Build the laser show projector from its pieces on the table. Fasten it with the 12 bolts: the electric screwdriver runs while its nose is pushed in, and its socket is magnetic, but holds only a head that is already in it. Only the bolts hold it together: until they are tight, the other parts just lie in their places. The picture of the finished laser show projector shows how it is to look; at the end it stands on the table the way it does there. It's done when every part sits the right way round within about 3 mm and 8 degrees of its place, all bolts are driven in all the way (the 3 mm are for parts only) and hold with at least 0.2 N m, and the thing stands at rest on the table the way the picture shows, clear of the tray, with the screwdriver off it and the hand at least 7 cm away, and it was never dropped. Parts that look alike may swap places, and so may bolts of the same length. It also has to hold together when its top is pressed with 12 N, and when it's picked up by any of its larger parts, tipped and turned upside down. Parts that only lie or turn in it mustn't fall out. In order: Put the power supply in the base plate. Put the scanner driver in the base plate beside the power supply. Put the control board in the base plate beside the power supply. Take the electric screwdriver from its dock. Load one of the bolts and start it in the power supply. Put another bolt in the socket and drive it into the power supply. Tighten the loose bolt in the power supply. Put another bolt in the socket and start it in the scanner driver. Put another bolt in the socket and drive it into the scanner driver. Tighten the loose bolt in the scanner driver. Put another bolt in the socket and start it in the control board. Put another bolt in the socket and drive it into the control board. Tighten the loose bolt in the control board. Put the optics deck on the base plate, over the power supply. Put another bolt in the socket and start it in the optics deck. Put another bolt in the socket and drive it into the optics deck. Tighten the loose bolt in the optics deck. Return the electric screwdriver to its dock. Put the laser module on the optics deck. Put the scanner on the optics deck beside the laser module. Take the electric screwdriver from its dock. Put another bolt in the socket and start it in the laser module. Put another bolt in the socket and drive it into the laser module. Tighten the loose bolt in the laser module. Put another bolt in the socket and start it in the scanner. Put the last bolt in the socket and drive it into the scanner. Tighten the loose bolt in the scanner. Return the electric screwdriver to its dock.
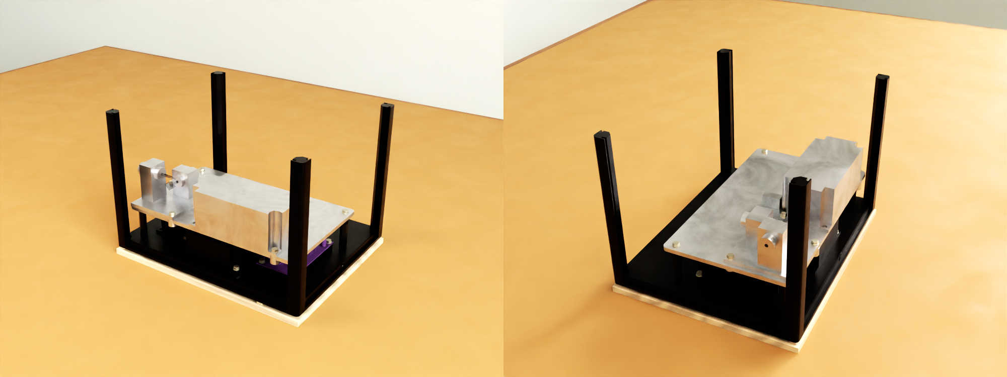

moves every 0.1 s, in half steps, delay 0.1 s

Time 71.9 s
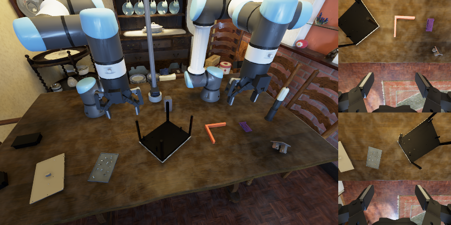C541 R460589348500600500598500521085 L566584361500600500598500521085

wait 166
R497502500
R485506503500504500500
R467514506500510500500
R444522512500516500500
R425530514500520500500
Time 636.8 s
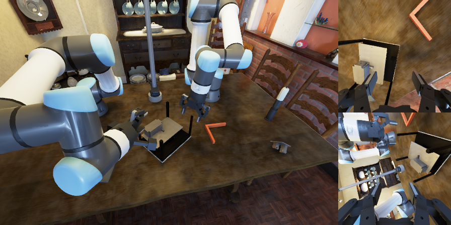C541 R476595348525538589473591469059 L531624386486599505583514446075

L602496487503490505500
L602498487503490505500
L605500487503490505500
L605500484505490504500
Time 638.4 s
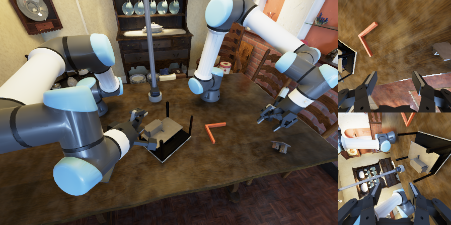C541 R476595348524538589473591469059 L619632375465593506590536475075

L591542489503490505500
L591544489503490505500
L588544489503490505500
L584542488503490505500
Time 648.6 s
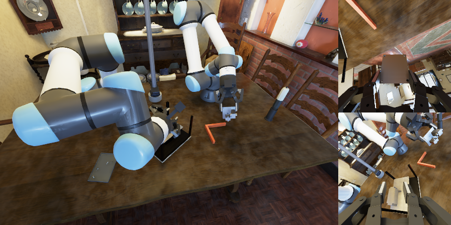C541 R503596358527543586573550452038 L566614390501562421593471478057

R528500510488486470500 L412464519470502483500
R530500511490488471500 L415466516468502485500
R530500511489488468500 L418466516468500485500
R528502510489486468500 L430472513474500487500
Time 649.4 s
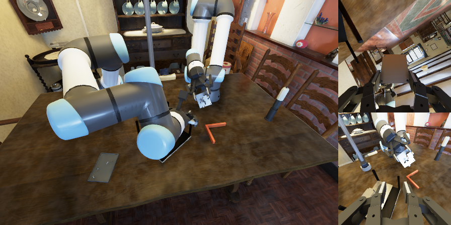C541 R516596363530544585594502466038 L537602397508531405586450491057

R530500511489486468500
R530502511489486468500 L500502500
R530502511489486468500
R530500511489486468500 L500500500
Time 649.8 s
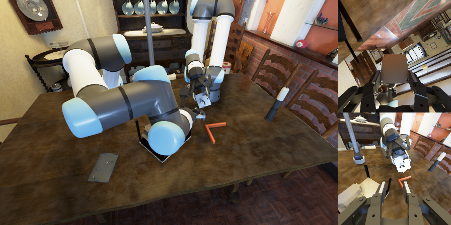C541 R522597365531543585595477477038 L537603397508530405586449491057

R530500511489488468500
R529502515490488471500
R525508523493490477500
R525514533495494483500
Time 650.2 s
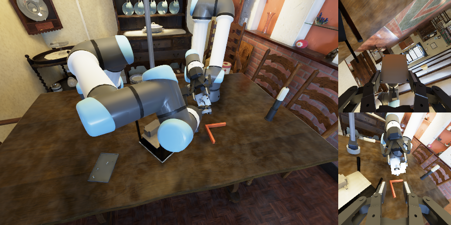C541 R528597368532543584589456488038 L537603397508530405586449491057

R523518539498498490500
R517518539
R512514530
R506508518
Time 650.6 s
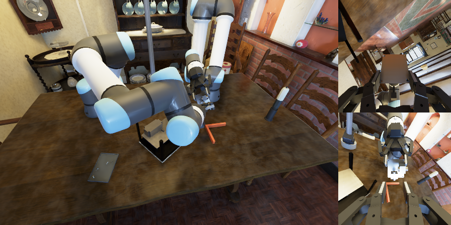C541 R533601376533542585586450491038 L537603397508530405586449491057

hold
R502502501
R500500500
R500500500
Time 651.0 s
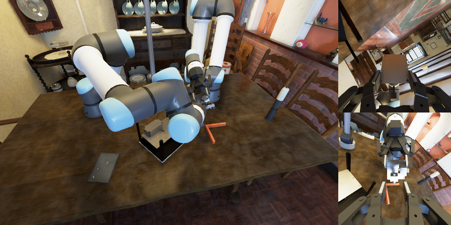C541 R533602377533542584586450491038 L537603397508530405586449491057

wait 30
R500502503
R501504508497500500500
R505508517
R508510525497502500500
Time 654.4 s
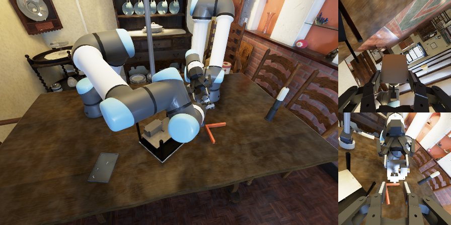C541 R534602379533543584586450491038 L537603397508530405586449491057

R510516529497502500500
R512514530
R513516528
R511514527
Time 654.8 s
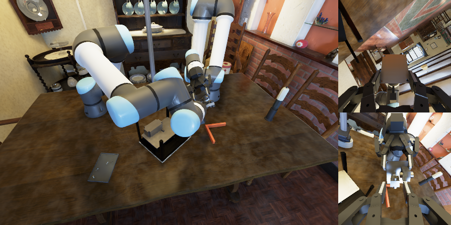C541 R536606385534544583586450491038 L537603397508530405586449491057

R508512522
R506508515
R504504508
hold
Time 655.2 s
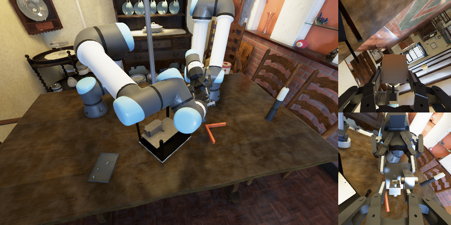C541 R538608389534544583586450491038 L537603397508530405586449491057

hold
R500500500499500502462
hold
R500500500500500500500
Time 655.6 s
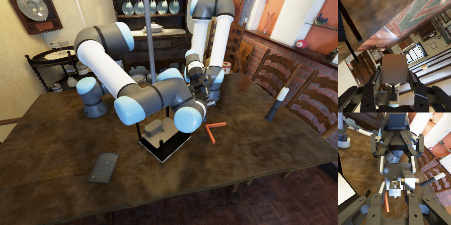C541 R538608389534545583587451491021 L537603397508530405586449491057

hold
hold
hold
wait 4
L500500500500500500517
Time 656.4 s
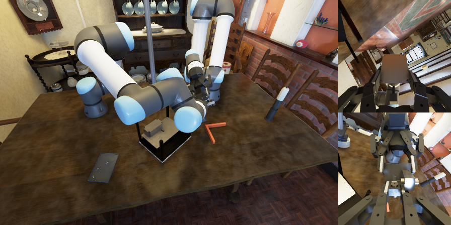C541 R538608389534544583586451491021 L537603397508531405586449491057

hold
hold
hold
L502498501
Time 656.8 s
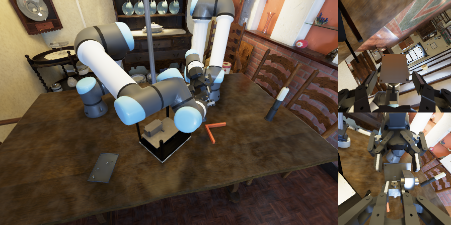C541 R538608389534544583587451491021 L537603397508531405586449491075

L500494513
L498490524
L496486540
L496482550
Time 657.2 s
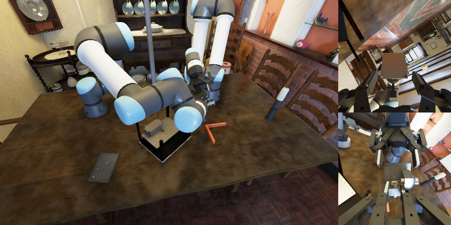C541 R538608389534544583586451491021 L537601402508530405586449491075

R500496500 L496484546
R500490500 L496490533
R500484500
R500484500 L499498504
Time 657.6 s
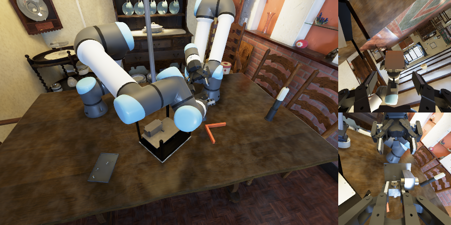C541 R538606389534544583586451491021 L536598410508530405586449491075

R500488500
hold
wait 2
R500500500
hold
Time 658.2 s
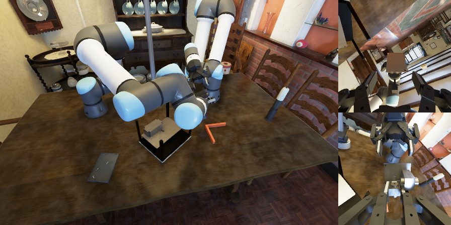C541 R538605389534544583586451491021 L536598410508531405586449491075

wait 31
R497500500498500499500 L499500504
R492502504494498501500 L500498513
R485504506487494500500 L499494520
R476508511479490501500 L498490524501500498500
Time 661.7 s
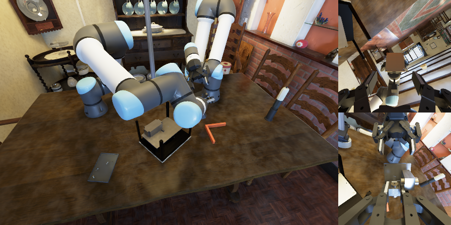C541 R536605390532548582587450495021 L536598412508531405586449491075

R467510515472486503500 L506490525505498494500
R463510517469486503500 L522496515512496489500
R461512517466484504500 L539498509515494484478
R459512516466484504500 L557502505520492478500
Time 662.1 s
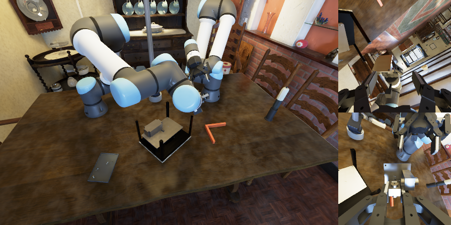C541 R528608393523565572587453515021 L541596415513536408582443490075

R460510514466484504500 L568504508524492473500
R460510514466484504500 L574504510527492473500
R460510514466484504500 L575502512528492474500
R459510516466484504500 L577502513530492478500
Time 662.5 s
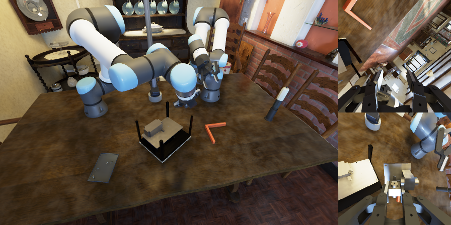C541 R520611396514581557585461536021 L556597417526548416570431482053

R460510514465484502500 L580502513532492479500
R462510516466484504500 L581504514533494481500
R462510516466484504500 L584502514534494484500
R461510517466484504500 L584502514536494488500
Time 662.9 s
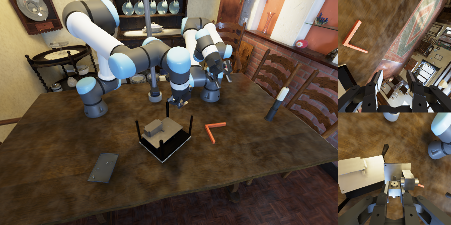C541 R511613399506593536580474554021 L573598420538562431561427468053

R459508516466484504500 L584502514536496490500
R459508516466484504500 L588502515536498493500
R463512514468484502500 L591502514537498496500
R469520513472486503500 L591502514537498499500
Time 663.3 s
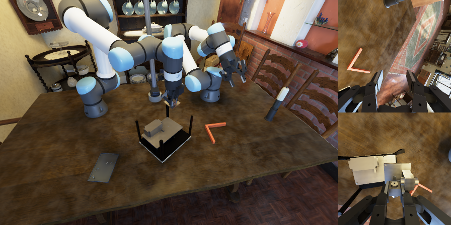C541 R503616402502599513573490568021 L592599423543575451558435451053

R474530510478490502500 L596502515537498502500
R484546507485494503500 L600502516536498506500
R492562504492496501500 L603502516535500510500
R496570502 L601502515533500514500
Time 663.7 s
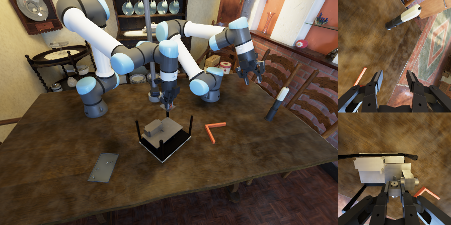C541 R499625404500600501569500572021 L614599426540588473560453435053

R497572500 L602502513530500517500
R499572502 L602504513527500521500
R499570502 L604504514524502524500
R500558503 L601504515518502525500
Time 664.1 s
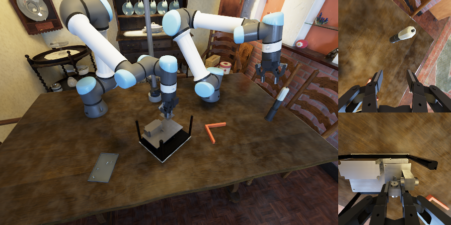C541 R498641404500600501569500573021 L636600429525597491565477427053

R502546501 L601504515514500527500
R500530500 L597504514509500528500
R500516500 L585504512507500523500
L565504509503500518500
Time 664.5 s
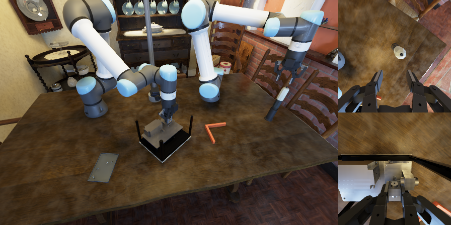C541 R498648404500600500569500573021 L657601432504600499567496426053

L537500504502500510500
L516500503
L504500501500500500500
hold
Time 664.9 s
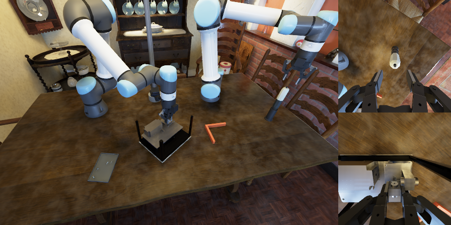C541 R498648404500600500569500573021 L662601433500600500567500426053

hold
hold
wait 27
R500500500
R502502501
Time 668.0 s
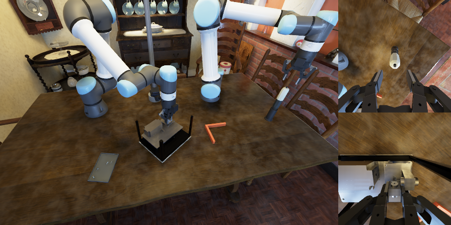C541 R498648404500600500569500573021 L662601433500600500567500426053

R502504504
R501506506497500500500
R501508506
R502508504498502499500
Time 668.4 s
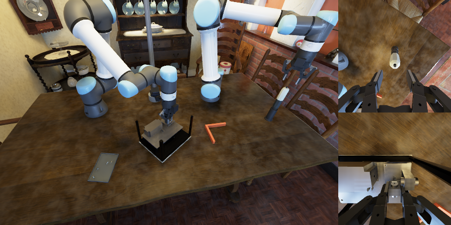C541 R499650405500600499569501573021 L662601433500600500567500426053

R502506501
R500504500
R500504500
R500506500
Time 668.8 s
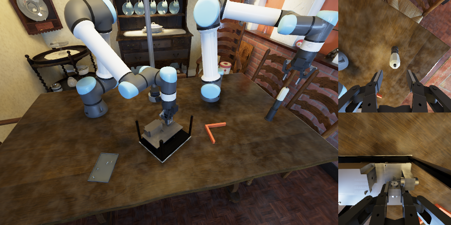C541 R499651405500600499569501572021 L662601433500600500567500426053

R500506500
R500506500
R500506500
R500506500500496500500
R501506498500490500500
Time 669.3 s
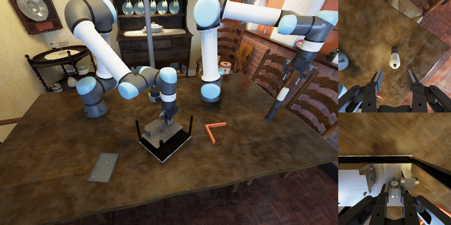C541 R499652405500600499569500573021 L662601433500600500567500426053

hold
hold
R500506500499506502500
R498506499499514502500
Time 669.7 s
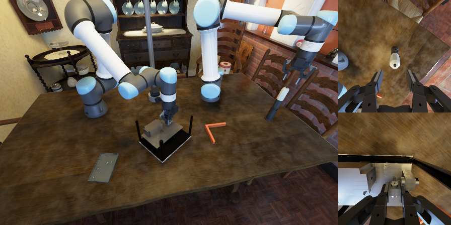C541 R499652405500600499569501572021 L662601433500600500567500426053

R498506499500514500500
hold
hold
hold
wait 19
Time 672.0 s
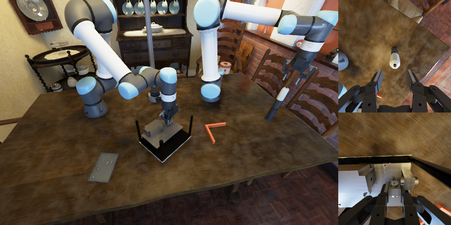C541 R499652405500600499571500570021 L662601433500600500567500426053

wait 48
R498506499500502500514
R498506499500500500508 L500508500
R500506500500496500500 L500516500
R502502501499494502500 L500530500
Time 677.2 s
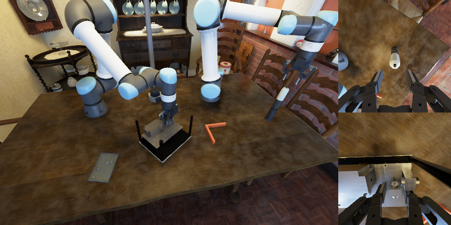C541 R499652405500600499571500571029 L662602433500600500567500426053

R500502500 L503540500
R500490500 L502550501
R500480500 L502552501500500500500
R500462500 L500556500
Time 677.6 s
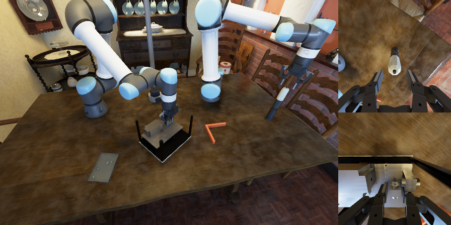C541 R499651405500600499569501572029 L662611433500600500567500426053

R498446499 L500558500
R496438492500496500500 L500550500
R494442482500492500480 L500540500
R492458465500482500500 L500524500
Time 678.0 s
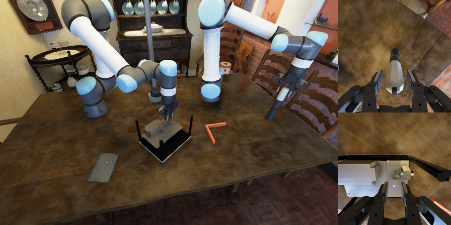C541 R498640404500600499568501574029 L662622433499600500567500426053

R487476449502472501500 L500512500500500500460
R483492435502468501500 L500502500500500500460
R479500427500464500500 L500500500500500500460
R480500425500462500500 L499500502500500500490
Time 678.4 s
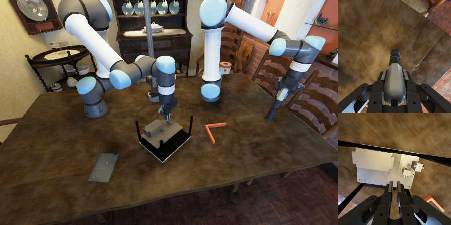C541 R495635392501600500551500586009 L662625433499600500567500426032

R480500425499464502500 L500500500500500500490
R476502427499464502500 L500500500500500500490
R471502431499462502500
R460500437500462500500
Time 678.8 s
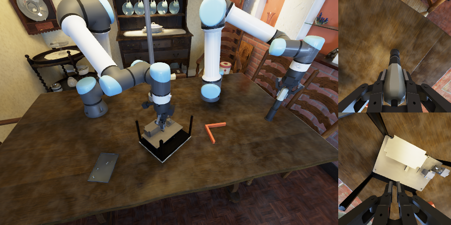C541 R490636376500600500525500597009 L662625433500600499567500426032

R450500447500462500500
R442500451499462502500 L500496500
R438500453497462500500 L500488500
R437500454499464502500 L500474500
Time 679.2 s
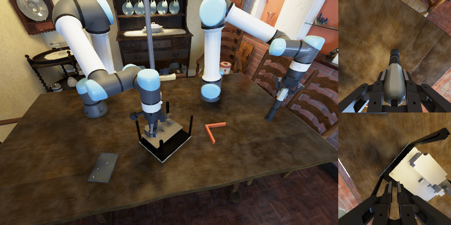C541 R479635365500600500496500600009 L662625433499600499567500426032

R437500457499464502500 L500456500
R437502457500464500500 L500440500
R436506461500462500500 L500428500
R436516471499462502500 L498422499
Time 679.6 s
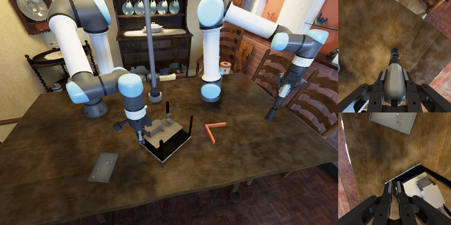C541 R465636355501600501469500595009 L662615433500600499567500426032

R435522481499462502500 L498422499
R435534494499464502500 L500436500
R436542503499462502500 L502450501
R438546507499462502500 L502472501
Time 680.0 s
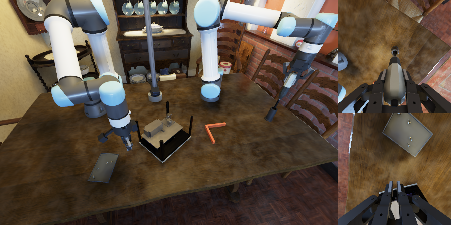C541 R451642352501600500444500583009 L662600433500600499567500426032

R435546507499462502500
R435544507499464502500
R437546505502464501500
R441544506502464501500 L500496500501500498500
